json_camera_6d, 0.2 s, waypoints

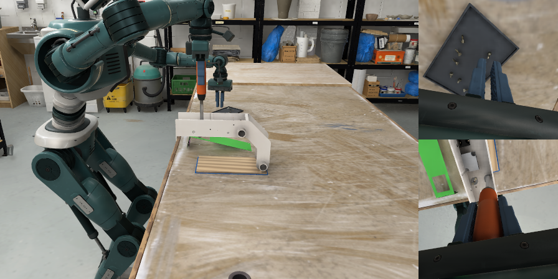R -24 -184 1089, 0 92 39, -3 39 -92, 29. L 51 -170 1722, -1 93 36, -96 -10 24, 9. Base. Camera 560, 0 -92 -39
{"right": {"position": [-0.024, -0.184, 1.089], "rotation": [0.999, 0.013, -0.031, -0.033, 0.389, -0.920], "gripper": 0.029}, "left": {"position": [0.051, -0.170, 1.722], "rotation": [-0.263, 0.349, -0.899, -0.965, -0.103, 0.242], "gripper": 0.009}, "base": [0.000, 0.000, 0.000]}

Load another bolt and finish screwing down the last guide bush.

{"right": {"position": [-0.024, -0.185, 1.089], "rotation": [0.999, 0.013, -0.030, -0.033, 0.389, -0.921], "gripper": 0.000}, "left": {"position": [0.052, -0.158, 1.731], "rotation": [-0.272, 0.376, -0.886, -0.962, -0.107, 0.250], "gripper": 0.010}, "base": [0.000, 0.000, 0.000]}
